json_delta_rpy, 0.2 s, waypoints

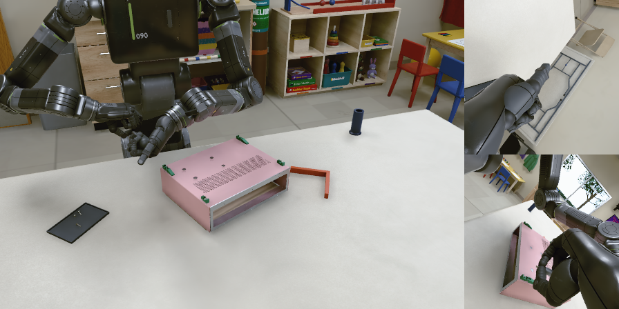R 294 -119 215, 3 41 -91, -17 90 40, 0, tips 18 39 107, 19 52 108, 7 45 62, -10 43 56, -22 42 51. L 487 -167 307, 6 -96 28, -45 23 87, 0, tips 66 -95 80, 21 -42 77, 5 -34 69, -11 -32 68, -29 -46 76. Base. Camera 1390 -193 792, -81 27 -52, 32 95 0

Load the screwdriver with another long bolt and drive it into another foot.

{"right": {"position": {"x": -2.6, "y": -0.4, "z": 0.0}, "thumb": {"thumb_x": -0.3, "thumb_y": 4.0, "thumb_z": -1.4}, "index": {"index_x": 1.3, "index_y": -5.3, "index_z": -4.0}, "middle": {"middle_x": 0.0, "middle_y": -0.2, "middle_z": 0.1}, "ring": {"ring_x": -0.1, "ring_y": 0.2, "ring_z": -0.3}, "little": {"little_x": 0.8, "little_y": -0.8, "little_z": 0.4}}, "left": {"position": {"x": -0.3, "y": -0.1, "z": 0.4}, "rotation": {"roll": 0.2, "pitch": 0.4, "yaw": 0.1}, "thumb": {"thumb_x": -1.5, "thumb_y": -0.9, "thumb_z": 0.0}, "index": {"index_x": 0.3, "index_y": -1.2, "index_z": -3.1}, "middle": {"middle_x": 0.0, "middle_y": -2.3, "middle_z": -4.5}, "ring": {"ring_x": -0.1, "ring_y": -1.3, "ring_z": -3.5}, "little": {"little_x": -0.1, "little_y": 0.2, "little_z": -1.3}}, "base": {"forward": 0.0, "left": -0.1, "turn_left": 0.0}}
